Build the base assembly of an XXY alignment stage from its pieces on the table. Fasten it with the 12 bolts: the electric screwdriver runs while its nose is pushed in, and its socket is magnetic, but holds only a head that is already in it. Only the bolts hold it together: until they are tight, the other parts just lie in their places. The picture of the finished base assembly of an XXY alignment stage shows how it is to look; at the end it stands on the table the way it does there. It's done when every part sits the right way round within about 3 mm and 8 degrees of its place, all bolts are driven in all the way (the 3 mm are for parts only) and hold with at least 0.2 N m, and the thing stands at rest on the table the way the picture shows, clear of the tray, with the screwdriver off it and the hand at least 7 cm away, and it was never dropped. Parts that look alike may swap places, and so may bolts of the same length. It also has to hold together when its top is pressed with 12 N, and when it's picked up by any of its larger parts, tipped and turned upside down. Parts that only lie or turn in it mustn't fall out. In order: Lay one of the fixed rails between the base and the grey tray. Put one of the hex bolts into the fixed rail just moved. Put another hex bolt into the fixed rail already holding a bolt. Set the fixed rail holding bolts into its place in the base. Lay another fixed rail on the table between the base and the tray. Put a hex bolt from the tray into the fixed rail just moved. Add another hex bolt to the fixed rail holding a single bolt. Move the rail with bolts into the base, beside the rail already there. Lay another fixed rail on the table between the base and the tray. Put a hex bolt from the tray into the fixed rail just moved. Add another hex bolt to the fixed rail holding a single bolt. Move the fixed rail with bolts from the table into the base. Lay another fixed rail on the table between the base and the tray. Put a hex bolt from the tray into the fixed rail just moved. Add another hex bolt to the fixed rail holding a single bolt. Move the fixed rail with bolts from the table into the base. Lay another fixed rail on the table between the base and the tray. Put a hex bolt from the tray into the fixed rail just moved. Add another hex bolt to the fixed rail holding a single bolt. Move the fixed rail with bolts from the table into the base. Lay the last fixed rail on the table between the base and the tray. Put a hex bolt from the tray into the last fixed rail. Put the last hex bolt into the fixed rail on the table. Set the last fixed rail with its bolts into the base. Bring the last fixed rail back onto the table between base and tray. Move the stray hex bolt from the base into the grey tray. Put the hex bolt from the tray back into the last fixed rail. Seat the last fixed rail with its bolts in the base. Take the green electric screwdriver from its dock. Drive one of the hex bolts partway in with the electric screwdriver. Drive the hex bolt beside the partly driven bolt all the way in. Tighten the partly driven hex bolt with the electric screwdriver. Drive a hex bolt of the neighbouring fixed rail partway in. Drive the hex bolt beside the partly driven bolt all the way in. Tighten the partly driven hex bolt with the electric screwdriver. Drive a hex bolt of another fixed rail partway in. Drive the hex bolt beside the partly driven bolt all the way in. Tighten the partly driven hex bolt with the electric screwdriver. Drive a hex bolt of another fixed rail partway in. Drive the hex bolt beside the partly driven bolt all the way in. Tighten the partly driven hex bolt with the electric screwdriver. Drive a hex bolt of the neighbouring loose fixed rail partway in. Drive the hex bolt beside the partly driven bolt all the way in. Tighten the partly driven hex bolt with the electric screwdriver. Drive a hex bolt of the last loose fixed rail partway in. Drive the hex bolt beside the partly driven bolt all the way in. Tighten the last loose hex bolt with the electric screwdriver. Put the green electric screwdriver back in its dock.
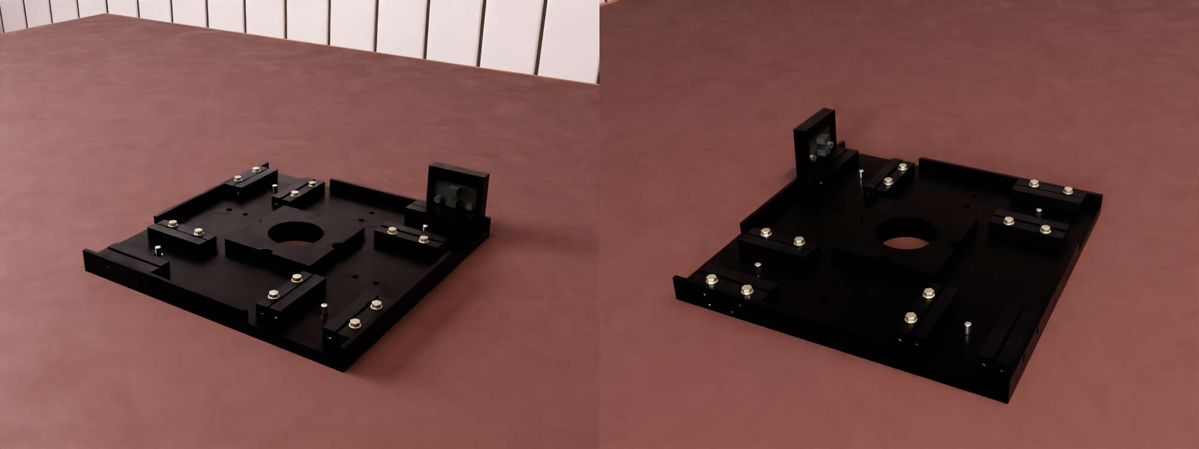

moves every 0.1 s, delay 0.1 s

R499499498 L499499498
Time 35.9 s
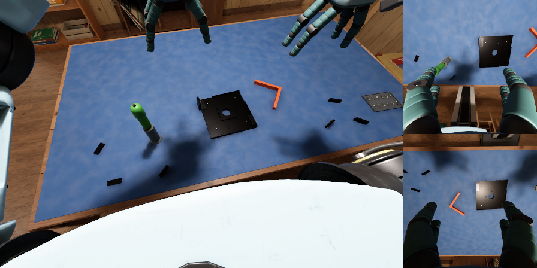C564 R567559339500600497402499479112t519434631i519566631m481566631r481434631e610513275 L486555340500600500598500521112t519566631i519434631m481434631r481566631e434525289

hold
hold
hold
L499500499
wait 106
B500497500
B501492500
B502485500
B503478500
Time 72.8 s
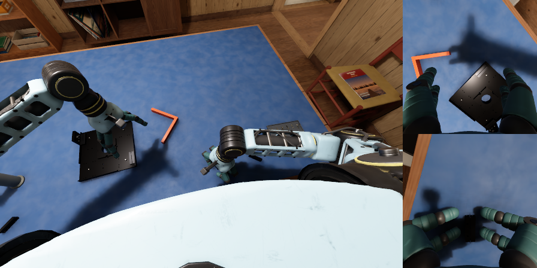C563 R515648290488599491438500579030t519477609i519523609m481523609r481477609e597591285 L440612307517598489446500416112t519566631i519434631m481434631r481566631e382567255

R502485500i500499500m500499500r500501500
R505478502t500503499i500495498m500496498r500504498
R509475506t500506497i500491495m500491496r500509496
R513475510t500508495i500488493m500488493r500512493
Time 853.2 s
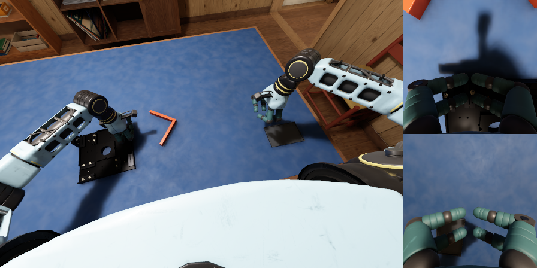C564 R555631336478597493468500595010t519487609i519513609m481513609r481487609e618566283 L423655328511599503529500404003t519509609i519490609m481489609r481511609e390590255

hold
hold
Lm500505498
Lr500495498
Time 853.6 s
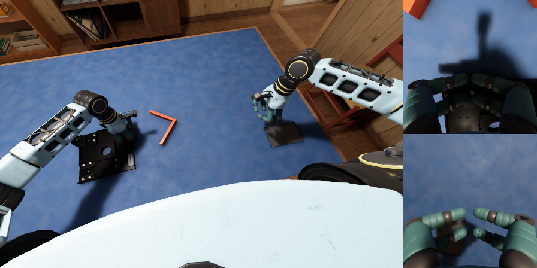C564 R555631336478597493468500595010t519487609i519513609m481513609r481487609e618566283 L423655328511599503529500404003t519509609i519490609m481489609r481510609e390590255

hold
L499500499
Lm500506498
Lm500504499r500496499
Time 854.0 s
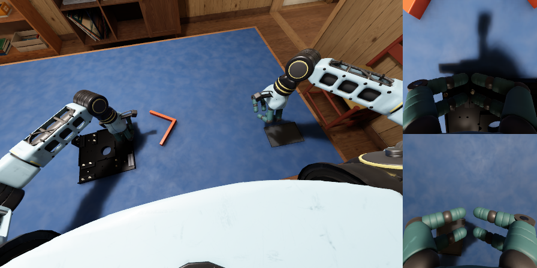C564 R555631336478597493468500595010t519487609i519513609m481513609r481487609e618566283 L423655328511599503529500404003t519509609i519490609m481489610r481511610e390589255

L500500499m500504498r500496498
hold
L500499499r500496498
hold
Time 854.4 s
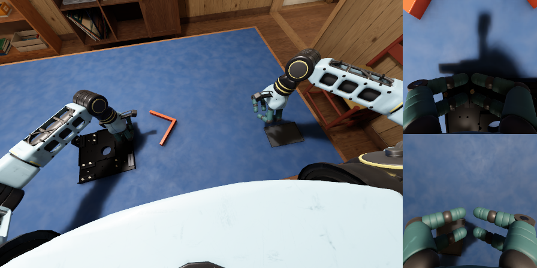C564 R555631336478597493468500595010t519487609i519513609m481513609r481487609e618566283 L423655328511599503529500404003t519509609i519490609m481489610r481511610e390589255

L500498499
L500497499
Lm500505497
L500497500m500504497r500497498
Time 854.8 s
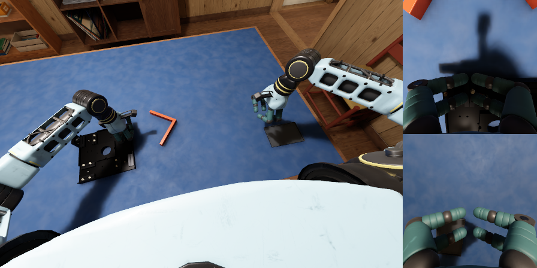C564 R555631336478597493468500595010t519487609i519513609m481513609r481487609e618566282 L423654328511599503529500404003t519509609i519490609m481492609r481508609e390589254

Lm500499500r500501500
hold
L500499499r500502501
hold
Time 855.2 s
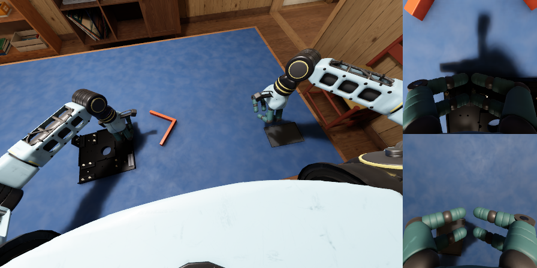C564 R555631336478597493468500595010t519487609i519513609m481513609r481487609e618566282 L423654328511599503529500404003t519509609i519490609m481491608r481509609e390589254

Lm500499501
hold
hold
hold
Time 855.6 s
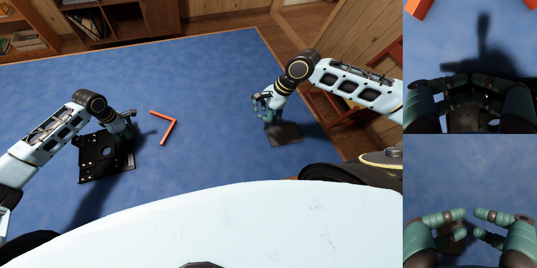C564 R555631336478597493468500595010t519487609i519513609m481513609r481487609e618566282 L423654328511599503529500404003t519509609i519490609m481491609r481510609e390589254

hold
hold
hold
hold
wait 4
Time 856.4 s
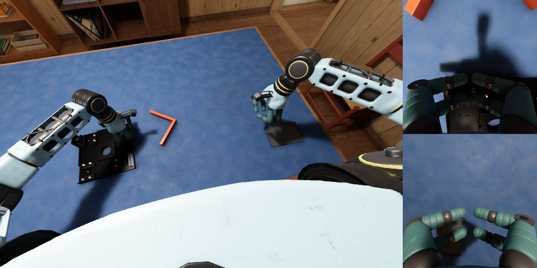C564 R555631336478597493468500595010t519487609i519513609m481513609r481487609e618566282 L423654328511599503529500404003t519509609i519490609m481491609r481510609e390589254

hold
hold
hold
hold
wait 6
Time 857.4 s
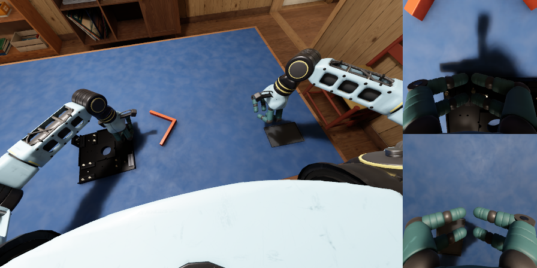C564 R555631336478597493468500595010t519487609i519513609m481513609r481487609e618566282 L423654328511599503529500404003t519509609i519490609m481491609r481510609e390589254

hold
hold
hold
hold
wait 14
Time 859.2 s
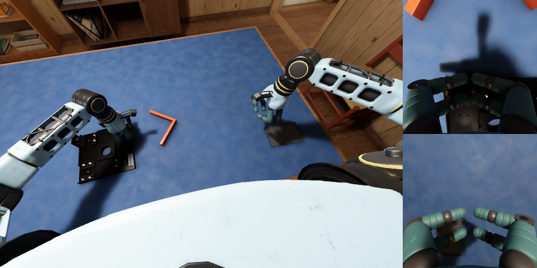C564 R555631336478597493468500595010t519487609i519513609m481513609r481487609e618566282 L423654328511599503529500404003t519509609i519490609m481491609r481510609e390589254

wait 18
Lt500507500i500493501m500493500r500507500
Lt500508500i500492501m500492500r500508500
hold
Li500497500
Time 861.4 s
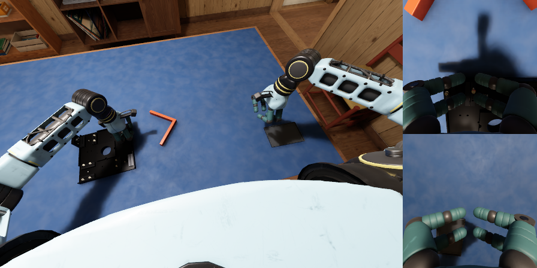C564 R555631336478597493468500595010t519487609i519513609m481513609r481487609e618566282 L423654328511599503529500404017t519517609i519484610m481484609r481516609e390589254

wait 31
L500501499
L499502498500501500500
L499504498
L500505498
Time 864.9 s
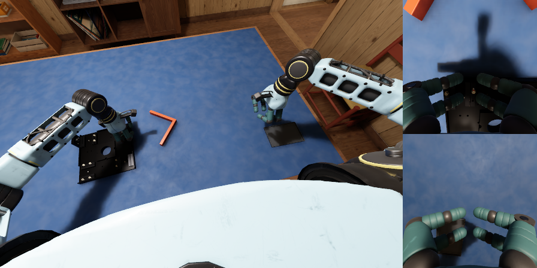C564 R555631336478597493468500595010t519487609i519513609m481513609r481487609e618566282 L423654328511599503529500404019t519517609i519483609m481483609r481517609e390589254

L500505498501501500500
L500504499
L500503499
L500502499
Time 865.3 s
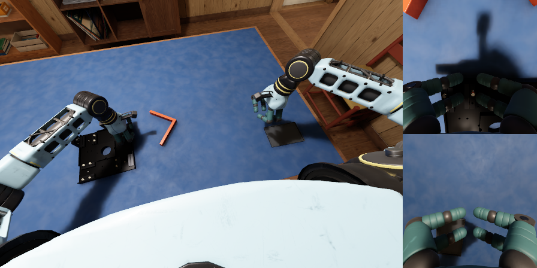C564 R555631336478597493468500595010t519487609i519513609m481513609r481487609e618566282 L423656327511599504528500404019t519517609i519483609m481483609r481517609e390590254

L500501499500500500500
hold
Lt500499500i500501500m500501500r500499500
Lt500497498i500505497m500505497r500496498
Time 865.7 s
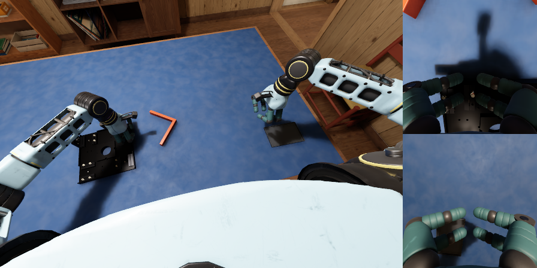C564 R555631336478597493468500595010t519487609i519513609m481513609r481487609e618566282 L423656327511599504528500404019t519517609i519483609m481483609r481517609e390590254

Lt500494496i500509494m500509495r500492495
Lt500492495i500512492m500512492r500488492
Li500509495m500509495r500491495
Lt500502503i500496504m500498503r500502503
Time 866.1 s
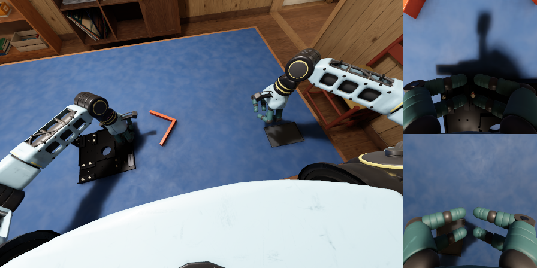C564 R555631336478597493468500595010t519487609i519513609m481513609r481487609e618566282 L423656327511599504528500404006t519512606i519490605m481488606r481512606e390590254

Lm500497504r500502504
Lr500503504
hold
Lm500499500r500501500
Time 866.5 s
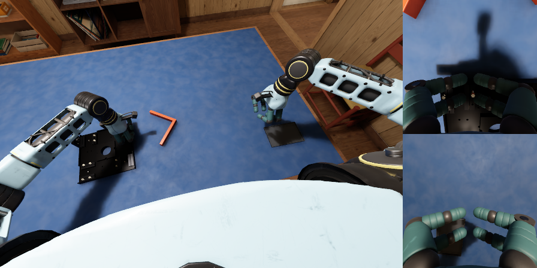C564 R555631336478597493468500595010t519487609i519513609m481513609r481487609e618566283 L423656327511599504528500404010t519514609i519487608m481486610r481514609e390590254

Lr500500499
Lm500501499
hold
Lm500501500
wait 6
Lt500498499i500503498m500504498r500497498
Lt500495497i500507496m500508495r500492496
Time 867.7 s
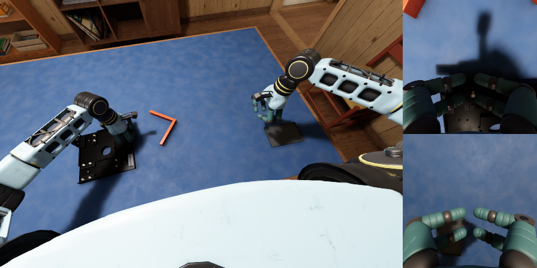C564 R555631336478597493468500595010t519487609i519513609m481513609r481487609e618566282 L423656327511599504528500404011t519514609i519487608m481486609r481514608e390590254

Lt500493495i500511493m500512492r500489493
hold
L500500499t500496498i500506497m500510494r500490494
Lt500504505i500493506m500499502r500499503
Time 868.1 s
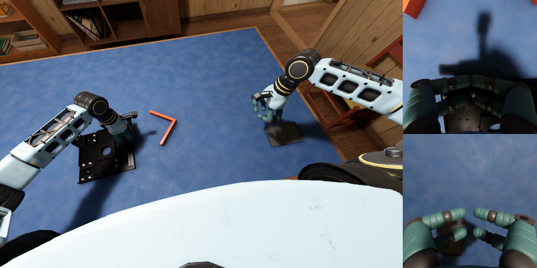C564 R555631336478597493468500595010t519487609i519513609m481513609r481487609e618566283 L423656327511599504528500404000t519507604i519496603m481489607r481512607e390590254

hold
Li500493505m500499502
hold
hold
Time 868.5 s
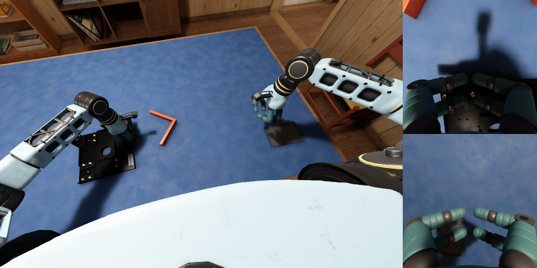C564 R555631336478597493468500595010t519487609i519513609m481513609r481487609e618566283 L423656327511599504528500404006t519511609i519489609m481488609r481511610e390590254

hold
hold
Lm500501500r500499499
hold
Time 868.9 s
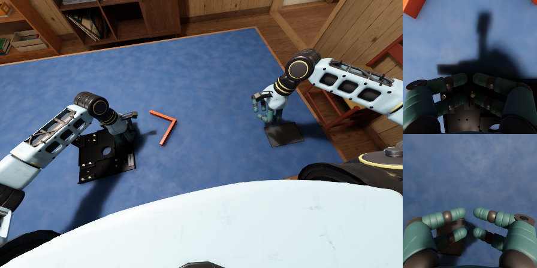C564 R555631336478597493468500595010t519487609i519513609m481513609r481487609e618566283 L423656327511599504528500404007t519512609i519489609m481487610r481512610e390590254

hold
Lm500501500
hold
Lm500502500
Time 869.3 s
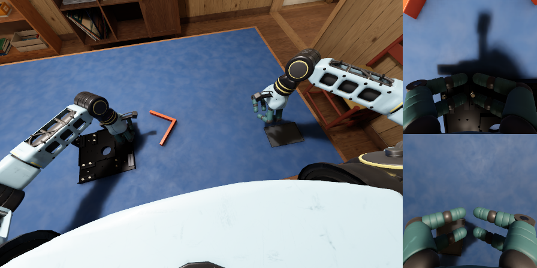C564 R555631336478597493468500595010t519487609i519513609m481513609r481487609e618566283 L423656327511599504528500404007t519512609i519489609m481488609r481512609e390590254

hold
hold
hold
hold
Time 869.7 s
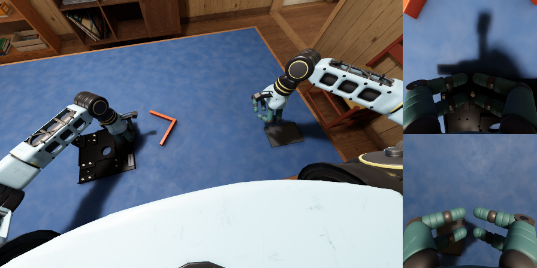C564 R555631336478597493468500595010t519487609i519513609m481513609r481487609e618566283 L423656327511599504527500404007t519512609i519489609m481488609r481512609e390590254

hold
hold
Lm500501499r500499499
hold
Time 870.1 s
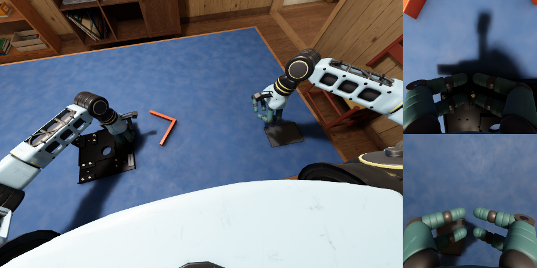C564 R555631336478597493468500595010t519487609i519513609m481513609r481487609e618566283 L423656327511599504527500404007t519512609i519489609m481488609r481512609e390590254

hold
hold
hold
Lr500498500
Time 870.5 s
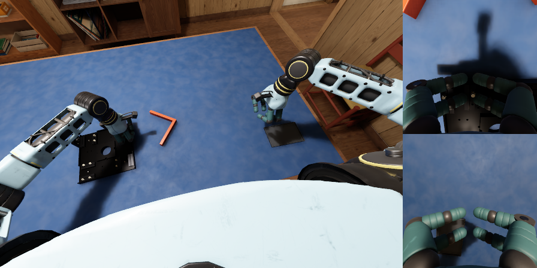C564 R555631336478597493468500595010t519487609i519513609m481513609r481487609e618566283 L423656327511599504528500404007t519512609i519489609m481488609r481512609e390590254

Lm500501500
Lr500499500
Lm500501500r500499500
hold
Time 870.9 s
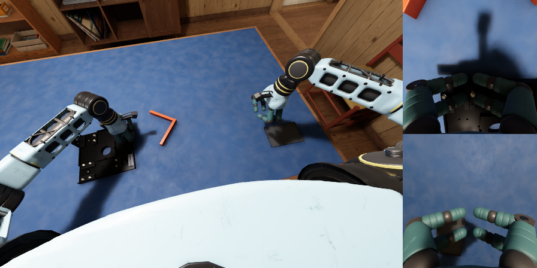C564 R555631336478597493468500595010t519487609i519513609m481513609r481487609e618566283 L423656327511599504528500404007t519512609i519489609m481488609r481512609e390590254

hold
hold
hold
hold
hold
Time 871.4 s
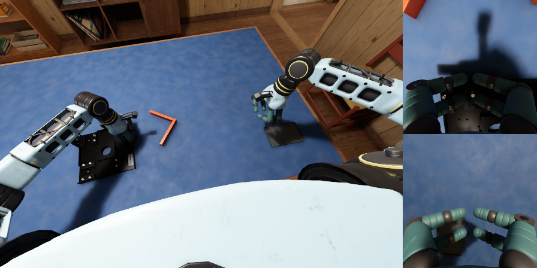C564 R555631336478597493468500595010t519487609i519513609m481513609r481487609e618566283 L423656327511599504528500404007t519512609i519489609m481488609r481512609e390590254

hold
hold
hold
hold
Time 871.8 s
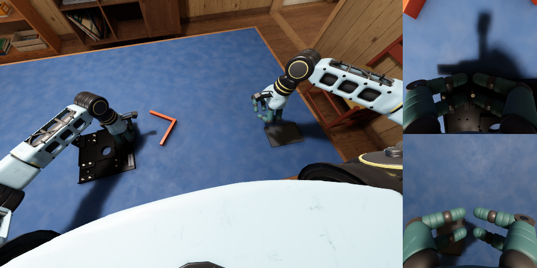C564 R555631336478597493468500595010t519487609i519513609m481513609r481487609e618566283 L423656327511599504528500404007t519512609i519489609m481488609r481512609e390590254

hold
hold
hold
hold
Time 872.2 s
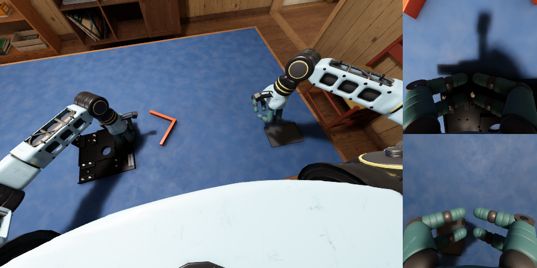C564 R555631336478597493468500595010t519487609i519513609m481513609r481487609e618566283 L423656327511599504528500404007t519512609i519489609m481488609r481512609e390590254

hold
hold
hold
hold
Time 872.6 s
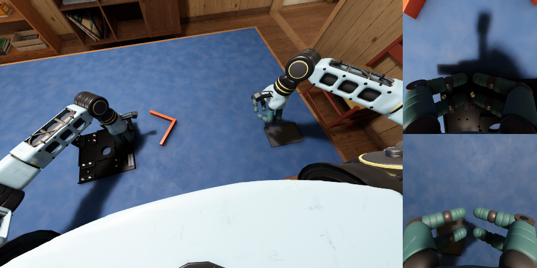C564 R555631336478597493468500595010t519487609i519513609m481513609r481487609e618566283 L423656327511599504527500404007t519512609i519489609m481488609r481512609e390590254

hold
hold
hold
hold
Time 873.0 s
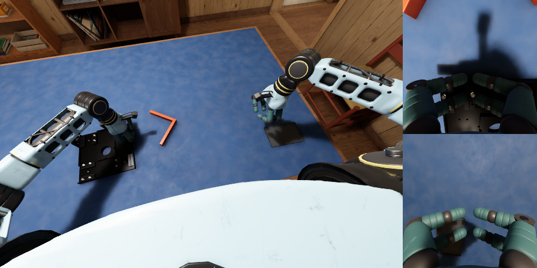C564 R555631336478597493468500595010t519487609i519513609m481513609r481487609e618566283 L423656327511599504528500404007t519512609i519489609m481488609r481512609e390590254

hold
hold
hold
hold
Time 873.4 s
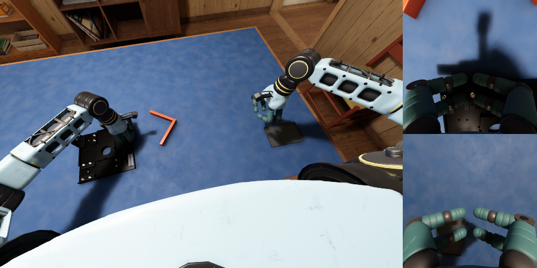C564 R555631336478597493468500595010t519487609i519513609m481513609r481487609e618566283 L423656327511599504528500404007t519512609i519489609m481488609r481512609e390590254

hold
hold
hold
hold
